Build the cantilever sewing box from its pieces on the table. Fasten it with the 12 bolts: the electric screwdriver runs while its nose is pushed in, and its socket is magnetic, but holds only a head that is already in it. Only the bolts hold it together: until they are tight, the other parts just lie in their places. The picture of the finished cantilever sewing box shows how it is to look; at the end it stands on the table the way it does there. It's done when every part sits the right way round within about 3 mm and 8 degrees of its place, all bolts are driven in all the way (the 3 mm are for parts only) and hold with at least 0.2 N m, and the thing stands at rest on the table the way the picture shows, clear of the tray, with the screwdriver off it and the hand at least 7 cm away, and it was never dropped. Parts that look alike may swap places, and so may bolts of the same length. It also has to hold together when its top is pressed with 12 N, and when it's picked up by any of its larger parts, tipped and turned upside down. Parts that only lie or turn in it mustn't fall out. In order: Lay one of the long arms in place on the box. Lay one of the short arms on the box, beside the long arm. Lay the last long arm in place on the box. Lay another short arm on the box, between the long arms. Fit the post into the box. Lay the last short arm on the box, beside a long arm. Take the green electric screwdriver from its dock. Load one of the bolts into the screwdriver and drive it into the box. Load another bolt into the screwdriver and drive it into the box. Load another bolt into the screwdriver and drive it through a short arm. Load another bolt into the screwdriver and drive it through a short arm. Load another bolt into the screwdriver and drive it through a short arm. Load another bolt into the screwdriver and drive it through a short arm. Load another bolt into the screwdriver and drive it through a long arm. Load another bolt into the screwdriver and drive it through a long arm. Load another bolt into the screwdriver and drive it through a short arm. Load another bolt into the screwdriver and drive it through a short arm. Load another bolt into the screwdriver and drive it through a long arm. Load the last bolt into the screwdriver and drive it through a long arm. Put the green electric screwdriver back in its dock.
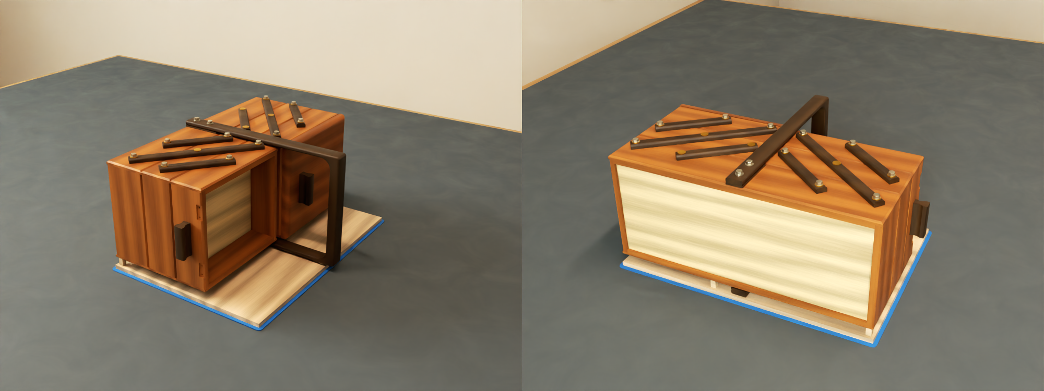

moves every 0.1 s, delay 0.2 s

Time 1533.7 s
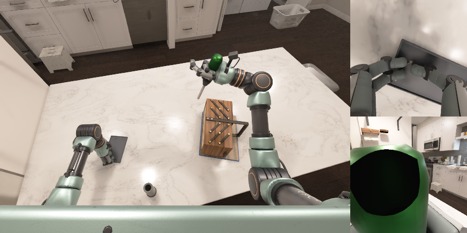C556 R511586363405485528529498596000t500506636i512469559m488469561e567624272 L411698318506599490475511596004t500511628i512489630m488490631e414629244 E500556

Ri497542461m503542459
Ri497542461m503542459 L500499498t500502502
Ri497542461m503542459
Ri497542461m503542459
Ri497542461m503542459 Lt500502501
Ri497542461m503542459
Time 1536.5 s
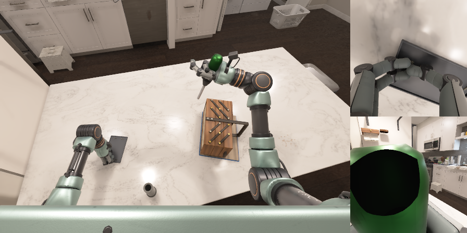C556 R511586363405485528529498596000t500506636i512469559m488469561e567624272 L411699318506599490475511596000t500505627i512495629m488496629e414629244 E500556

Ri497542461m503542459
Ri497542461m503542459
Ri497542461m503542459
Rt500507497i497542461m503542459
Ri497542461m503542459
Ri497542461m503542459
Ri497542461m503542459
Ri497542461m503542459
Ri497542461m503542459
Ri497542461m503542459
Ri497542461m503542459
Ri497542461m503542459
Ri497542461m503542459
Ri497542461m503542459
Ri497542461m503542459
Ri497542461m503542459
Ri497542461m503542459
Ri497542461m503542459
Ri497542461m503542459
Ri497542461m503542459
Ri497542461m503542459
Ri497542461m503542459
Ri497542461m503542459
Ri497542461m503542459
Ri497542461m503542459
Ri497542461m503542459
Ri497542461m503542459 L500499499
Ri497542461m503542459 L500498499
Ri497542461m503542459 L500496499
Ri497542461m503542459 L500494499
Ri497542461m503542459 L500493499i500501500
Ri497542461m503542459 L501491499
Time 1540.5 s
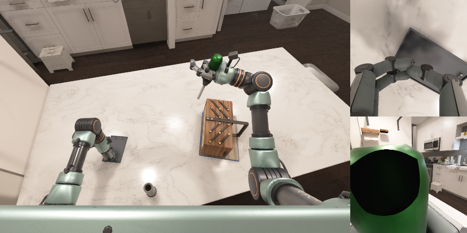C556 R511586363405486528529498596000t500506636i512469559m488469561e567624272 L416691319511598486461517590000t500506628i512495629m488496630e415629248 E500556

Ri497542461m503542459 L527491512488475497500
Ri497542461m503542459 L527491511487476497500
Ri497542461m503542459 L529492511486476497500
Rt500508496i497542461m503542459 L530492512486476497500
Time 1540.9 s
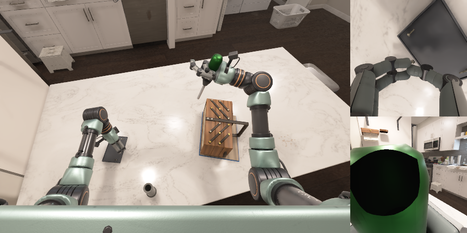C557 R511586363405485528529498596000t500506636i512469559m488469561e567624272 L428687324524594475433534566000t500506628i512495629m488496630e421627260 E500556

Ri497542461m503542459 L530491511485476498500
Ri497542461m503542459 L529490511484476499500
Ri497542461m503542459 L530490510484477499500
Ri497542461m503542459 L531490509484478499500
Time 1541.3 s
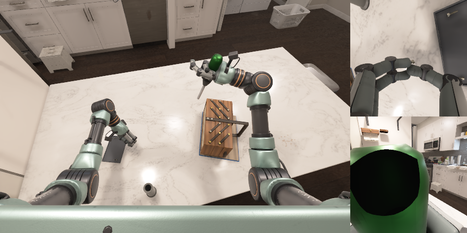C557 R511586363405485528529498596000t500506636i512469559m488469561e567624271 L441684329538586466417548529000t500506628i512495629m488496630e426624271 E500556

Ri497542461m503542459 L530489509483478499500
Ri497542461m503542459 L530487509482478499500
Ri497542461m503542459 L531485509481478500500
Ri497542461m503542459 L531485508481479500500
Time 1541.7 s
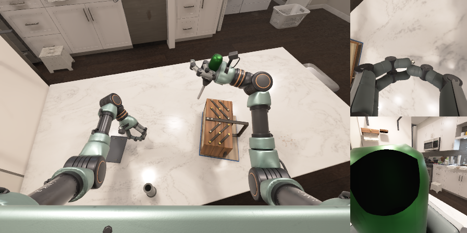C557 R511586363405485528529498596000t500506636i512469559m488469561e567624271 L455679333552576461415551487000t500506628i512495629m488496630e431620280 E500556

Ri497542461m503542459 L530484508481479500500
Ri497542461m503542459 L528484507480480500500
Ri497542461m503542459 L528483507479481500500
Ri497542461m503542459 L529484508479481501500
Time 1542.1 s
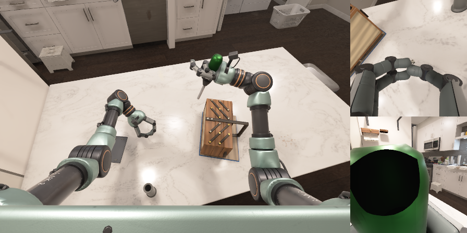C557 R511586363405485528529498596000t500506636i512469559m488469561e567624271 L468673337563566459424543452000t500506628i512495629m488496630e435616286 E500556

Ri497542461m503542459 L528484508479481501500
Ri497542461m503542459 L528483508478482500500
Ri497542461m503542459 L527483508477482500500
Ri497542461m503542459 L527483509477482500500
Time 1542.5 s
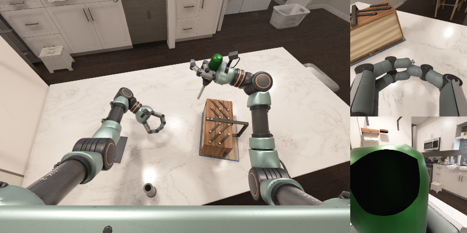C557 R511586363405485528529498596000t500506636i512469559m488469561e567624271 L483665342576552461445519419000t500506628i512495629m488496630e438612290 E500556

Ri497542461m503542459 L527483508477483500500
Ri497542461m503542459 L528483508477484500500
Ri497542461m503542459 L528484509477485499500
Ri497542461m503542459 L530483509476484499500
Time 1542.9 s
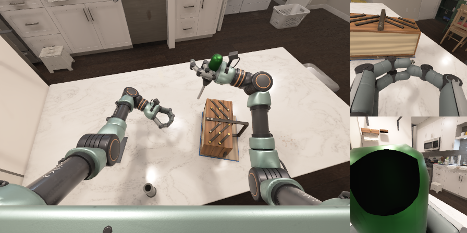C557 R511586363405485528529498596000t500506636i512469559m488469561e567624271 L496657347586539466468487406000t500506628i512495629m488496630e442610292 E500556

Ri497542461m503542459 L529484510477485499500
Ri497542461m503542459 L528486510478486498500
Ri497542461m503542459 L526487511479487498500
Ri497542461m503542459 L522489508482489499500
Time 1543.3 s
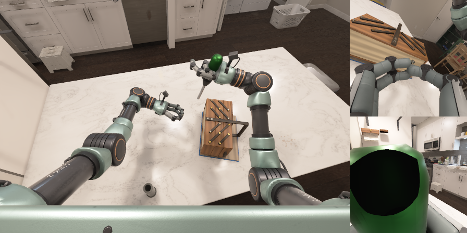C557 R511586363405485528529498596000t500506636i512469559m488469561e567624271 L509650353593527475489455412000t500506628i512495629m488496630e446609293 E500556

Ri497542461m503542459 L518490506485491499500
Ri497542461m503542459 L513493504488493498500
Ri497542461m503542459 L507494502492495498500
Ri497542461m503542459
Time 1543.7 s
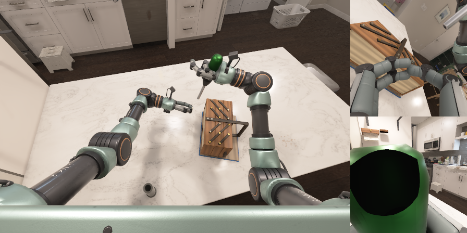C557 R511586363405485528529498596000t500506636i512469559m488469561e567624271 L519646358597519484501432427000t500506628i512495629m488496630e450609293 E500556

Ri497542461m503542459
Ri497542461m503542459
Ri497542461m503542459
Ri497542461m503542459
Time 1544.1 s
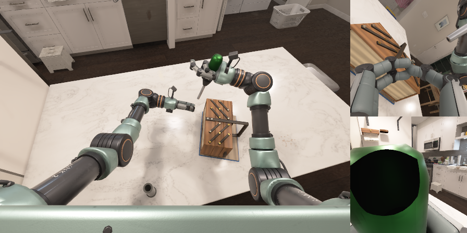C557 R511586363405485528529498596000t500506636i512469559m488469561e567624271 L521645360598516487503427432000t500506628i512495629m488496630e451609292 E500556

Ri497542461m503542459
Ri497542461m503542459
Ri497542461m503542459
Ri497542461m503542459
Ri497542461m503542459
Ri497542461m503542459
Ri497542461m503542459
Ri497542461m503542459
Ri497542461m503542459
Ri497542461m503542459
Ri497542461m503542459
Ri497542461m503542459
Ri497542461m503542459
Ri497542461m503542459
Ri497542461m503542459
Ri497542461m503542459
Ri497542461m503542459
Ri497542461m503542459
Ri497542461m503542459
Rt500508497i497542461m503542459
Ri497542461m503542459
Ri497542461m503542459
Ri497542461m503542459
Ri497542461m503542459
Rt500509495i497542461m503542459
Ri497542461m503542459
Ri497542461m503542459
Ri497542461m503542459
Ri497542461m503542459
Ri497542461m503542459
R499500498500499499500i497542461m503542459
R497505497500495499500i497542461m503542459
R496510496500490499500i497542461m503542459 L499497499
R495512495501486498500i497542461m503542459
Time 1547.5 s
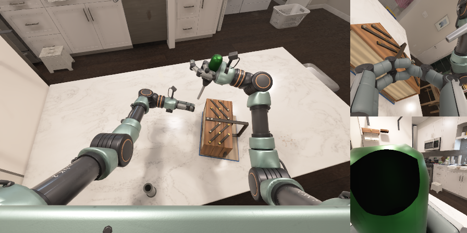C557 R511587363405485527527497596000t500506637i512469559m488469561e567624271 L521645360598516487503427432000t500506628i512495629m488496630e451609292 E500556

R496511494501484498500i497542461m503542459 L499497499
R497509493501484498500i497542461m503542459 L499497499
R498507492501485498500i497542461m503542459 L499497498
R499505493501487498500t500509495i497542461m503542459 L499496498
